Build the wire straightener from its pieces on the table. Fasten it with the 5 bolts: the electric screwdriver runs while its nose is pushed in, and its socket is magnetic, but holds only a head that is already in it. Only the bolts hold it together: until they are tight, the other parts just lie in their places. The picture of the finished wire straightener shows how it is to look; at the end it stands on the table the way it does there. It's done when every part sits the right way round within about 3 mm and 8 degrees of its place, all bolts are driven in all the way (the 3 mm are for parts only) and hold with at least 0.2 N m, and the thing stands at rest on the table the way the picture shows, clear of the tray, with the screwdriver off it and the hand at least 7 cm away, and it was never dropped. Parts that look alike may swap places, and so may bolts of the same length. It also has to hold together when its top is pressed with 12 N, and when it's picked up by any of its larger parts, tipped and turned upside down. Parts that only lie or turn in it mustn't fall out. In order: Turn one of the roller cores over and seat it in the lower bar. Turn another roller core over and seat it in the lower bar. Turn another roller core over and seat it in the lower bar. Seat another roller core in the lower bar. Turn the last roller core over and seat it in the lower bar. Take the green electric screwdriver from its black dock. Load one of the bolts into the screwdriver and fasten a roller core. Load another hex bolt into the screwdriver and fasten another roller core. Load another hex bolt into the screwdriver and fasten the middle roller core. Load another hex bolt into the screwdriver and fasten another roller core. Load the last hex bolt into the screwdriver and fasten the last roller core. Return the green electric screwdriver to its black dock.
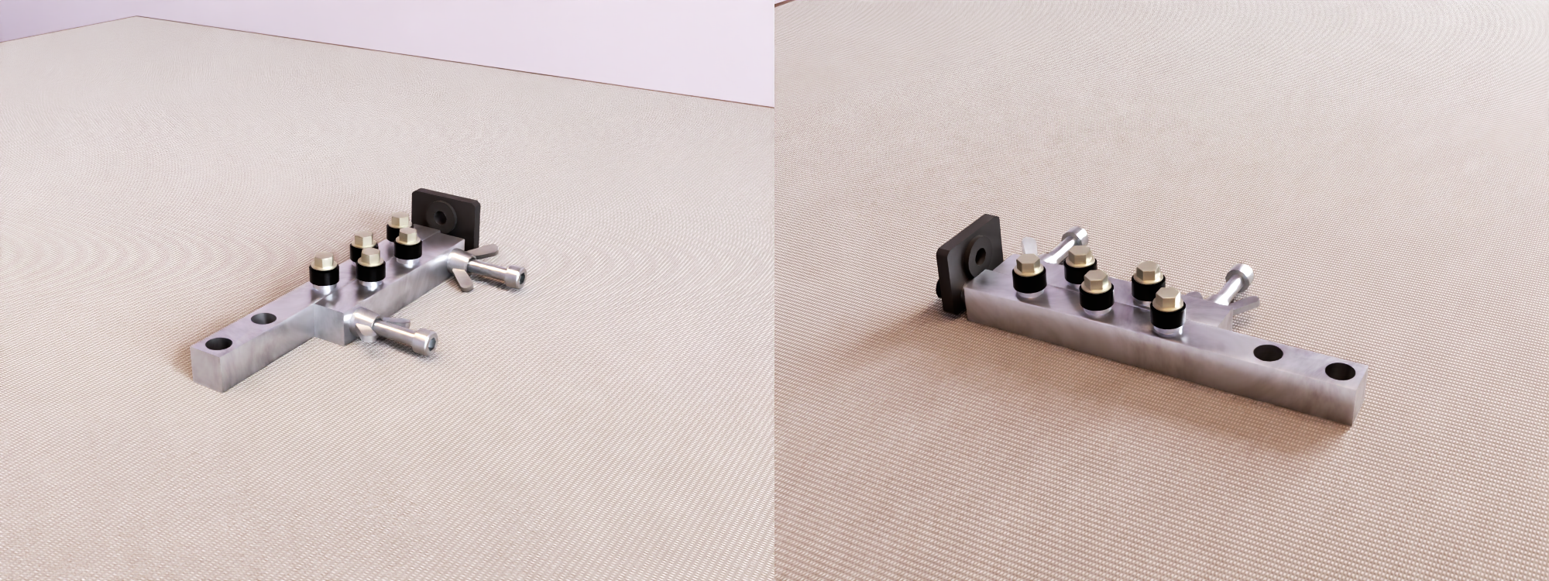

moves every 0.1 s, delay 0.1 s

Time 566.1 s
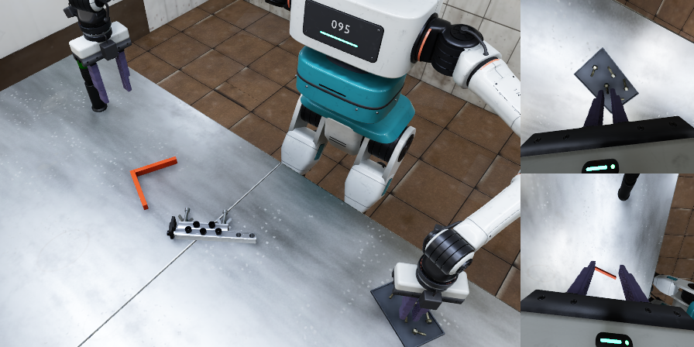C550 R404689479500600500569500573056e435628547 L580735352500600500599500486015e638652397

R472485539501487500500
R472486538501487501500
R472489536501486501500
R472493534501486500500
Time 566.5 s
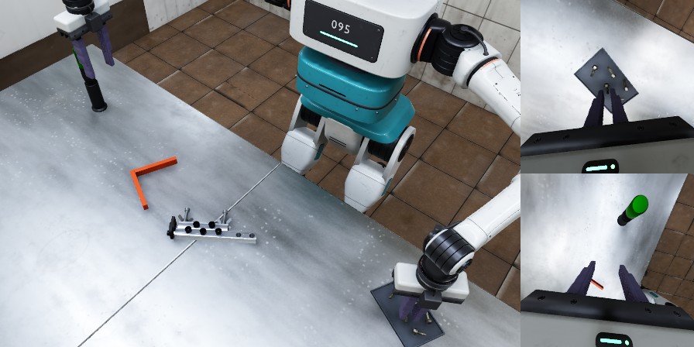C550 R391683496500600499553500585056e435630555 L580735352500600500599500486015e638652397

R475496532501487500500
R476498530500487501500
R477500529500488501500
R477501529501491500500
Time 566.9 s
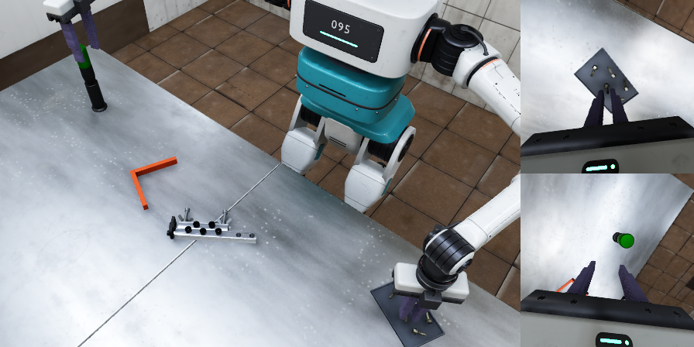C550 R380681510500600499534501594056e436631557 L580735352500600500599500486015e638652397

R477503528501494500500
R479503524501496501500
R485502517
R491501510
